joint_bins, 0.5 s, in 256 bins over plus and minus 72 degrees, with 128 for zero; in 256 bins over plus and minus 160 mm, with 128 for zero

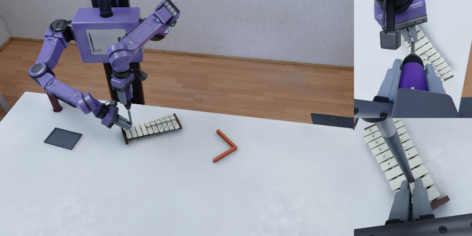R joints 76 14 100 70 89 63 -62, 567 126 72, 0 74 -67, 100 0 0, 8. L joints 137 18 45 74 -9 -99 -51, 565 139 238, 0 -1 -100, -90 44 0, 37. Torso joints 619. Base. Camera 1466 341 1040, -70 1 -72, 2 100 -1

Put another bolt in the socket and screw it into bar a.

131 133 126 132 127 133 124 24 129 128 128 129 128 129 129 73 128 128 128 128
